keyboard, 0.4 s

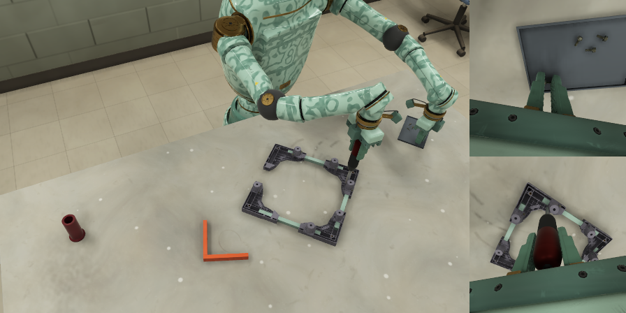R 373 906 816, -1 100 -1, 36 -1 -93, 32. L 690 1071 1027, 0 100 0, 75 0 67, 11. Base. Camera 1086, 0 75 66, 100 0 0

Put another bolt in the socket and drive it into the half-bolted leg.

R> d1 f1 x32 L> r1 x11
